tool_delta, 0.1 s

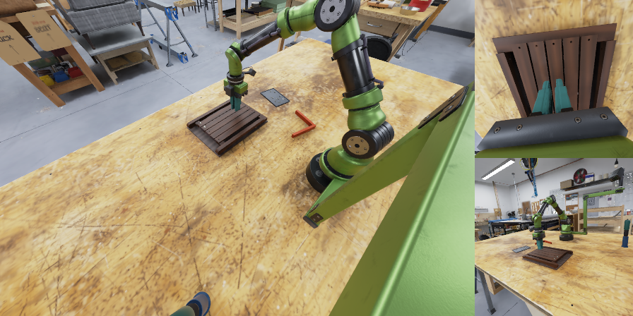R -8 465 617, 0 100 0, 75 0 -67, 12. Camera 536, 0 82 57, 100 0 0

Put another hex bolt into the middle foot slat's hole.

R554512502500500496500
